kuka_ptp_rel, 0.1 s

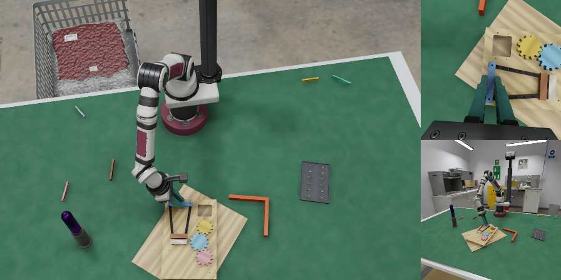R joints 23 39 112 21 46 37, 359 -59 47, 6 36 -93, 99 -17 0, 13. Camera 978 -49 1504, -50 7 -87, 16 99 -1

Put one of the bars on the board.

GRIP(28.2)
